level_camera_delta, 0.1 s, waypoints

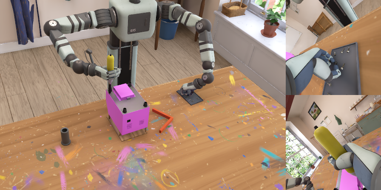R -57 897 1292, 94 -2 35, 35 -2 -94, 0, tips 13 39 101, 18 42 105, 6 39 103, -10 37 100. L 344 1217 1517, -5 100 1, 96 5 -27, 4, tips 15 -28 91, 15 -52 92, 6 -36 62, -9 -34 55. Base. Camera 1218, 4 63 78, 100 -7 0

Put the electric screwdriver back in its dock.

R500503499501502499500t504525484i498479488m498494497r500500500 L500502500500501500501t499502502i500500500m500500500r500500500 B500500500
